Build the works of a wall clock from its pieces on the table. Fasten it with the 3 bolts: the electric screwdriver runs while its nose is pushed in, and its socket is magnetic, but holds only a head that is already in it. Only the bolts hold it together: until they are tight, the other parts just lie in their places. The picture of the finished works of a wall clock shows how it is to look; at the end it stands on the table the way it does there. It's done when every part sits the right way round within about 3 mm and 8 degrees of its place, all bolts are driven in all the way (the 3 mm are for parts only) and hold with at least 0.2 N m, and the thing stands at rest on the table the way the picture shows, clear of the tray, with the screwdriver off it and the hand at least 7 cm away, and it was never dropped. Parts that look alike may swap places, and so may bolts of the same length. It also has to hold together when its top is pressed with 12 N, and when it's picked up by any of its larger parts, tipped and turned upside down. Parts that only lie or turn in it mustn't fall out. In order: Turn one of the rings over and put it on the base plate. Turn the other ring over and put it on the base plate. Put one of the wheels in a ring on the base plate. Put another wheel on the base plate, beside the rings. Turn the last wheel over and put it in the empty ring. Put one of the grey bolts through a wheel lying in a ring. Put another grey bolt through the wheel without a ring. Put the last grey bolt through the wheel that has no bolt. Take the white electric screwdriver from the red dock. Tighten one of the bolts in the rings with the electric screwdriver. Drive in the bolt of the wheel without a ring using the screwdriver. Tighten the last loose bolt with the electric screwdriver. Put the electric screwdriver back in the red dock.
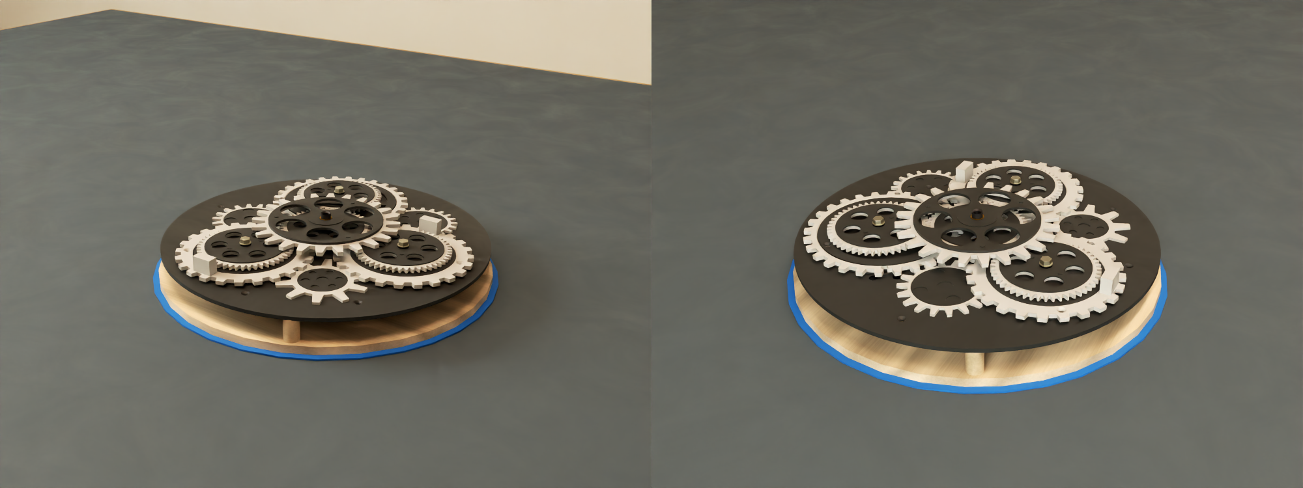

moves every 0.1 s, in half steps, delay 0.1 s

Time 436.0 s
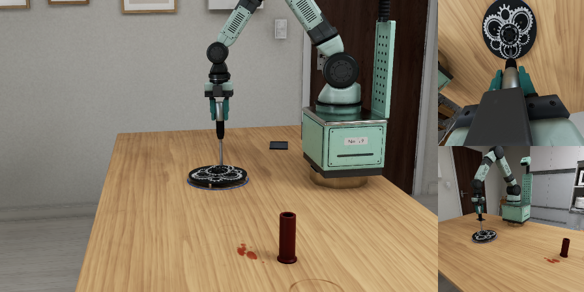C515 R500598698501600500401501514034e552477692

hold
hold
hold
Re500500513
hold
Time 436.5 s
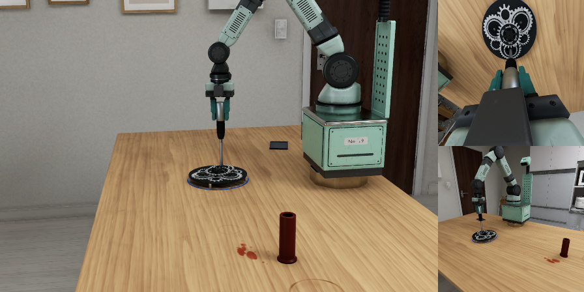C515 R501598698500600501401500514034e552477692

R501500502
hold
hold
R502500499500500500500
